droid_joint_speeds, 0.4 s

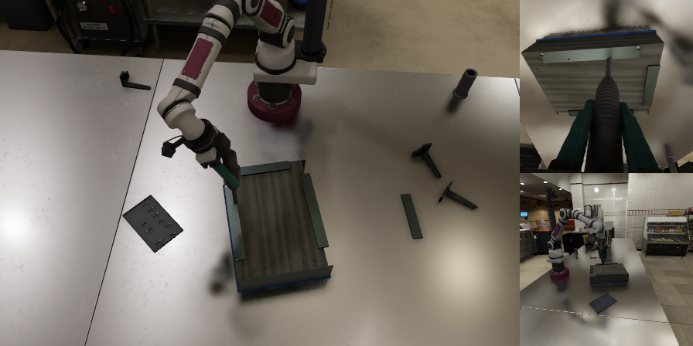R joints 22 33 80 -5 94 -151, 424 -69 221, -1 41 -91, -100 -7 -2, 32. Camera 981 36 1108, -54 -5 -84, -8 100 0

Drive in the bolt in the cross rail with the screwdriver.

[0.00, 0.00, 0.00, 0.00, 0.00, 0.00, 0.99]
